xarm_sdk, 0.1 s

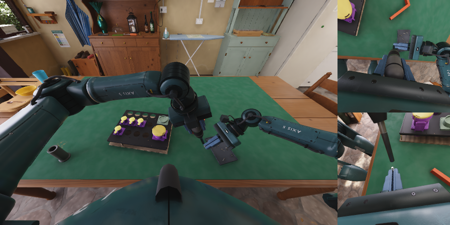R 372 -175 76, -19 70 -68, 97 26 0, 2. L 354 -96 228, 11 -39 -91, 3 -92 40, 35. Base. Head 0 44. Camera 112 0 538, 72 0 -70, 0 -100 0
right.set_servo_cartesian([372.1, -175.3, 75.6, -180.0, -46.8, 104.9])
right.set_gripper_position(15)
left.set_servo_cartesian([353.6, -95.7, 228.4, 156.3, -5.0, 4.2])
left.set_gripper_position(269)
base.move(0.0, 0.0, 0.0)
head.move(0.0, 44.1)

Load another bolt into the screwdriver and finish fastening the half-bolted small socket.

right.set_servo_cartesian([371.9, -175.3, 76.1, -180.2, -46.5, 104.9])
right.set_gripper_position(0)
left.set_servo_cartesian([353.3, -95.4, 229.7, 156.2, -5.0, 4.2])
left.set_gripper_position(197)
base.move(0.0, -0.1, 0.0)
